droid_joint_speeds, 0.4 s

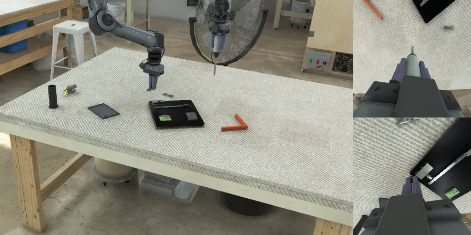R joints 27 13 -80 78 -61 -56 35, 261 -11 866, -1 -2 -100, 99 15 -2, 6. L joints 84 43 -113 97 -64 -8 53, 462 260 1070, 0 1 -100, -100 0 0, 35. Torso joints 683. Base. Camera 1470 -1508 1663, -51 73 -45, 80 60 6

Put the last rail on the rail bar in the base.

[0.00, -0.01, 0.04, -0.04, 0.01, 0.01, 0.03, 1.00, 0.00, 0.00, 0.00, 0.00, 0.00, 0.00, 0.00, 1.00, 0.000, 0.000, 0.000, 0.000]
